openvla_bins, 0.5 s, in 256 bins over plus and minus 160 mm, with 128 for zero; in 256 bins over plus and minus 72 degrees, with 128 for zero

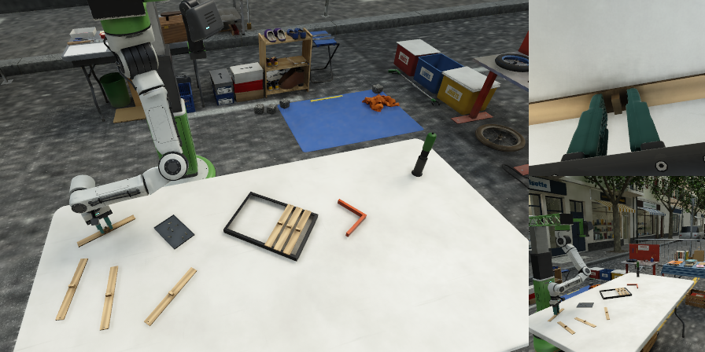R -635 206 1289, 3 73 68, -80 43 -43, 24. Base. Camera 1032, -3 -73 -68

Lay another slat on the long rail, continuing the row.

128 128 128 128 128 128 0 128 128 128
